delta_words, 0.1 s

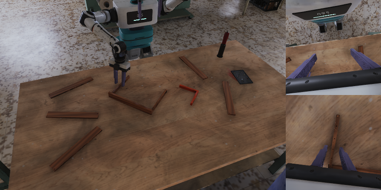R -152 896 1017, -7 99 -12, 87 1 -50, 45. L 48 594 1372, 0 100 0, 94 0 33, 128. Base. Camera 1693, 0 70 71, 100 0 0

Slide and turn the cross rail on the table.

R left 2 down 12 near 2 tipaway 0 L right 0
